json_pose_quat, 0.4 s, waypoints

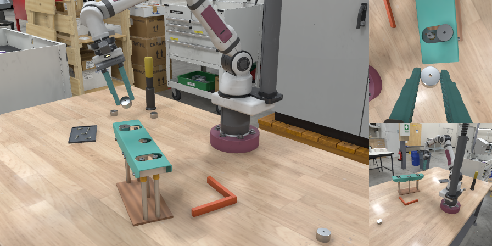R 394 -76 238, -15 30 -94, 79 -54 -29, 30. Camera 1021 874 600, -62 -69 -36, -74 67 -2
{"arm": {"position": [0.394, -0.076, 0.238], "rotation": [0.168, -0.877, -0.450, -0.003], "gripper": 0.030}}

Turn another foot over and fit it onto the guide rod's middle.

{"arm": {"position": [0.432, 0.040, 0.237], "rotation": [0.201, -0.822, -0.468, -0.253], "gripper": 0.000}}
